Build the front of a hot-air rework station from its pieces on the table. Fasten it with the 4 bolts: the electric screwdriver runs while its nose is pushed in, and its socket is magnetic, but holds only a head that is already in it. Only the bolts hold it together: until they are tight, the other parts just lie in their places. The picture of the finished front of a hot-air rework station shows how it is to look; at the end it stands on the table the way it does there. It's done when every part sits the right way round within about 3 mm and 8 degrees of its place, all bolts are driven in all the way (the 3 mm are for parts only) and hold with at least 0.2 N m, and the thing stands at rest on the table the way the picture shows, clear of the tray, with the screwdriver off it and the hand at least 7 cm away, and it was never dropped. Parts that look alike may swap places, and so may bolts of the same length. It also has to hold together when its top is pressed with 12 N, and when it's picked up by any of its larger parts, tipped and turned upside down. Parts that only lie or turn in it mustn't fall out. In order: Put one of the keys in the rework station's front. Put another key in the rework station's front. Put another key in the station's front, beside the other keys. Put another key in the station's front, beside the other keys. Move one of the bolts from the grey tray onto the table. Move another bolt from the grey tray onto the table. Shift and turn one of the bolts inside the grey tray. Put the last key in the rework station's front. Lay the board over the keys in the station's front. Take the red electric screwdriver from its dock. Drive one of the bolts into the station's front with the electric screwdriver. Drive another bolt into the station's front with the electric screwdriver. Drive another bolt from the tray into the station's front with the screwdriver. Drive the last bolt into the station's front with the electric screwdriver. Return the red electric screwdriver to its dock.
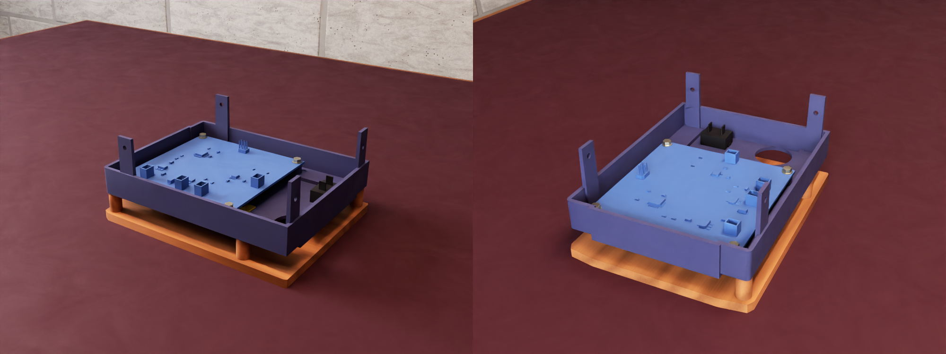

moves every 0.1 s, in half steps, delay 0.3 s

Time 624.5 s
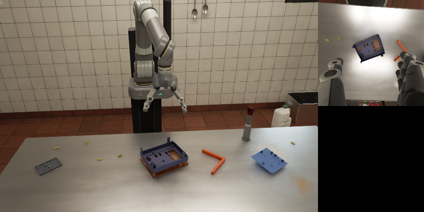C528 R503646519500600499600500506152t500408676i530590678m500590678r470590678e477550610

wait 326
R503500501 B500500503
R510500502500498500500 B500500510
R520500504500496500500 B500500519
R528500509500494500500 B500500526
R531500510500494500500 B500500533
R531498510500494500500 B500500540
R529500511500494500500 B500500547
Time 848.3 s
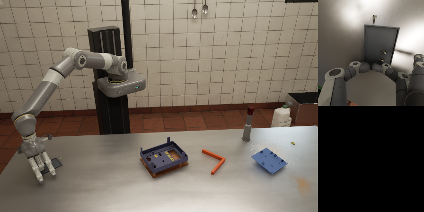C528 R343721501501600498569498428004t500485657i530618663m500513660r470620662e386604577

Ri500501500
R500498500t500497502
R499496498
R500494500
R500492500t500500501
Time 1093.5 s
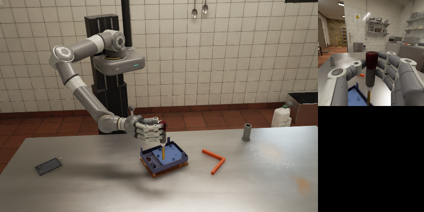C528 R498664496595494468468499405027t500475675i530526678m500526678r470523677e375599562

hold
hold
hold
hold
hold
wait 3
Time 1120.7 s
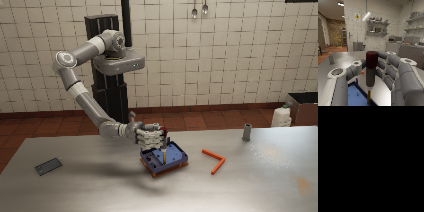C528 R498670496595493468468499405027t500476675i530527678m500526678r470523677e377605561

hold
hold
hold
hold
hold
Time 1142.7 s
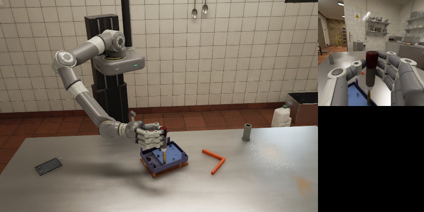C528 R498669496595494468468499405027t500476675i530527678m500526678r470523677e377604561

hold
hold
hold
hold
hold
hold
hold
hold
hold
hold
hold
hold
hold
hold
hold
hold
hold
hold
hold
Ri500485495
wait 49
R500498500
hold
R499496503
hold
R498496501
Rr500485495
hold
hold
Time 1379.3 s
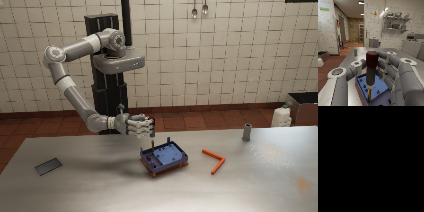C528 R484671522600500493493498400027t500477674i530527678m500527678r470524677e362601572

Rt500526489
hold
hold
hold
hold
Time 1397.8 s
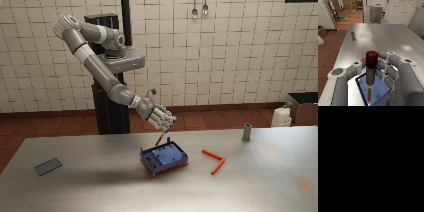C528 R510662520586551494492500400027t500476675i530526678m500526678r470524677e391558562

R521484508508512532500
R519486502503514531500
R519486502503514530500
R522486499498514525500e594452547
R522488490494516520500
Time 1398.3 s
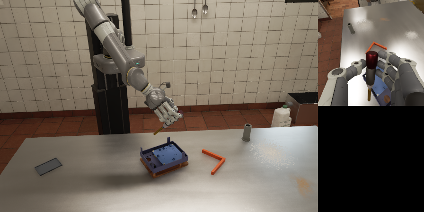C528 R516659524567574492480507402027t500476675i530526678m500526678r470524677e421533570

R519492485490516518500
R523490487490514516500e570480538
R524490489490514518500
R535490484484518514500
R558488478477520506500
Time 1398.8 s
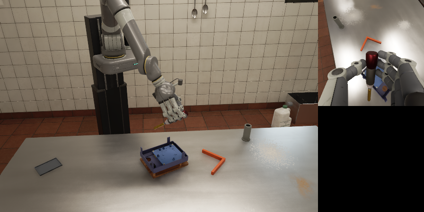C528 R522657521550584480466498406027t500476675i530526678m500526678r470524677e443524581

R572488474472522502500
R582488478469518495500
R592488489470514487500e529530482
R592490495472510482500
R596492509474504477500
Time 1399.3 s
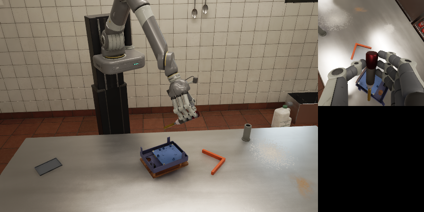C528 R539654515542579455450478416027t500476675i530526678m500526678r470524677e461524588

R596494517478502475500
R596492522480498472500
R594494532484494470500
R590496538487494471500r500484494
R587496546489490472500
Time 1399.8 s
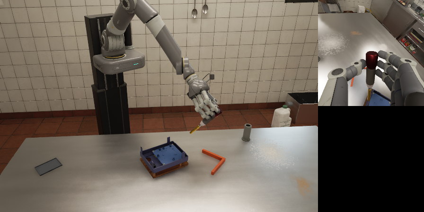C528 R565651517554556438441473424027t500476675i530526678m500526678r470524677e467537579

R584498554491488471500
R579498556492488473500
R575498558492486473500
R571498564495484474500
R567498568499482474500
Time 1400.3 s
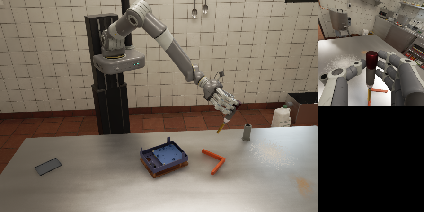C528 R590650530571534438441481421027t500476675i530527678m500526678r470524677e475552573

R562496573499482474500
R558496574500482476500
R556496573501480478500
R550496565499482478500
R534508550500486485500
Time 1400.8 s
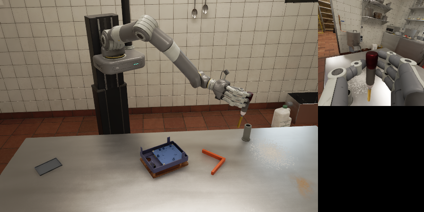C528 R609648549586514450451493413027t500476675i530527678m500526678r470524677e482568570

R523520536499490489500
R511524515499496494500
R502526504
R497514499
R498504501
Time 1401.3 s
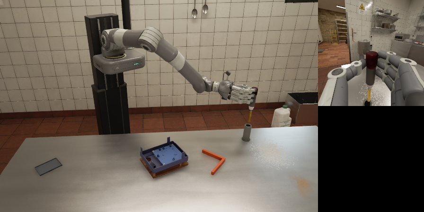C528 R619652561592502460460499408027t500476675i530527678m500526678r470524677e487581570

hold
hold
hold
hold
hold
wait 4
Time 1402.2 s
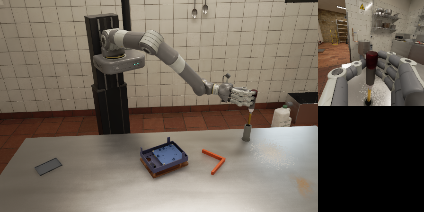C528 R618654561592502460460498408027t500476675i530527678m500526678r470524677e488583570

hold
hold
hold
Ri500486496
hold
hold
Rr500485495
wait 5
R498506501
R497522503
R497538503
R499550503499500498500
R498556501e512546508
R497556499
R497548499
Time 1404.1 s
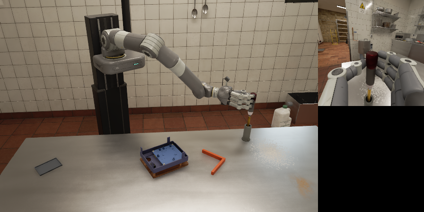C528 R618662562592502460460498408027t500476675i530527678m500526678r470524677e489590571

R498536501
R500524500
R500510500
hold
hold
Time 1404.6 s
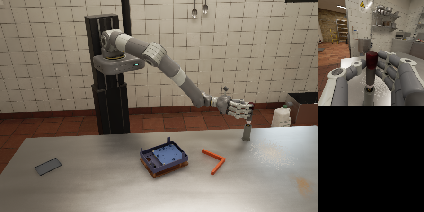C528 R618674562592501460460498408027t500476675i530527678m500526678r470524677e491600572

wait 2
R500500500
R500504500
R500506500
R500506500
R500504500
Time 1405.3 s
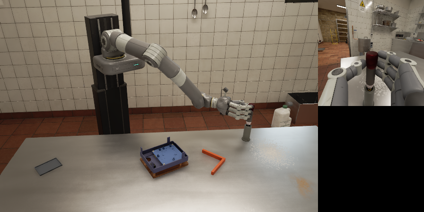C528 R618675562592501460460498408027t500476675i530527678m500526678r470524677e491600573

R500504500
R500506500
R498508501
R498506501
R500506500
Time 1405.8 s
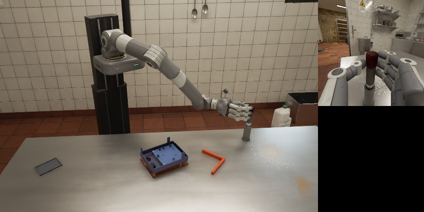C528 R618677562592501460460498408027t500476675i530527678m500526678r470524677e492602573

hold
hold
hold
hold
Rt500524490i500488497m500486496r500487496
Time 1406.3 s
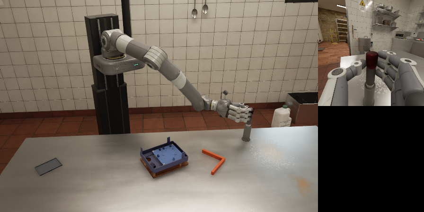C528 R618679562592501460460498408027t500476675i530527678m500526678r470524677e492604573

Rt500510497i500495499m500494499r500494499
Rt500499500i500501500m500501500r500501500
Rt500498500i500502500m500502500r500502500
Rt500498500
hold
R498500501t500499500i500502500m500501500r500501500
Rt500491500i500506500m500506500r500507500
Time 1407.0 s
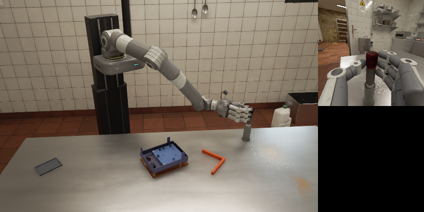C528 R618679562592501460460498408032t500473675i530529678m500529678r470526678e492603573

Ri500505500r500507500
Rm500504500
Rr500503501
Rt500498501
Rt500497501i500502500m500502500r500503501
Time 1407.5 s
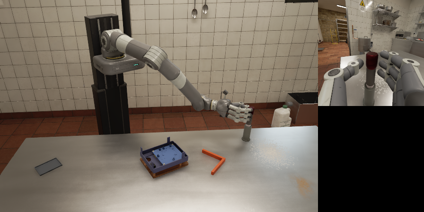C528 R618678562592501460460498408046t500465675i530534678m500534678r470533678e492603573

R487500506t500493501i500507500m500507500r500507500
R470498512t500498500i500502500m500502500r500502500
R453496517t500491500i500508500m500508500r500509500
R445494523t500498500i500502500m500502500r500502500
R440482528t500491500i500509500m500509500r500509500
R438466528t500498500i500502500m500502500r500502500
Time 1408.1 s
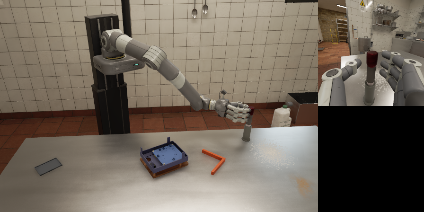C528 R614678564592501460460498408055t500460676i530538678m500538678r470538679e489602570

R444460526t500492500i500507500m500507500r500507500
R453464522t500498500i500502500m500502500r500502500e475468483
R465474516t500494500i500505500m500505500r500505500
R476482509i500504500
R486492504
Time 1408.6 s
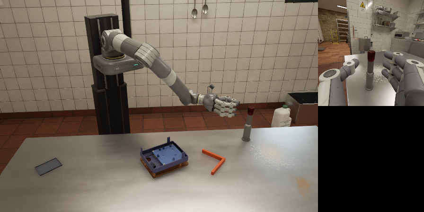C528 R597671571592502460460498408071t500452676i530546678m500546678r470546679e479594563

hold
hold
hold
hold
hold
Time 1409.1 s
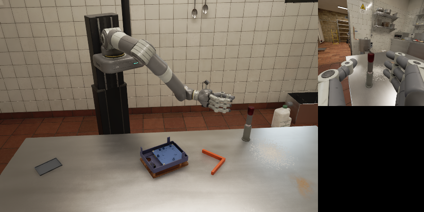C528 R593668573592501460460498408079t500448676i530550678m500550678r470550679e477593562

hold
hold
hold
hold
hold
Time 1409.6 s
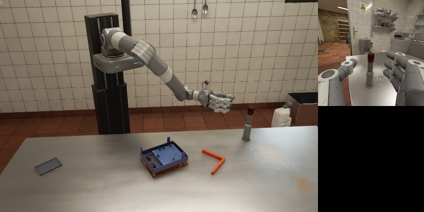C528 R593668573592501460460498408079t500448676i530550678m500550678r470550679e477593562

hold
hold
hold
hold
hold
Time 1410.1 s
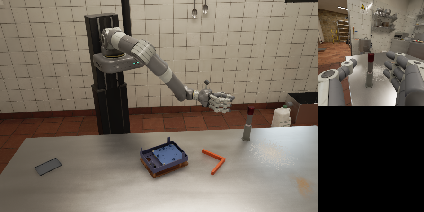C528 R593668573592501460460498408079t500448676i530550678m500550678r470550679e477593562

done
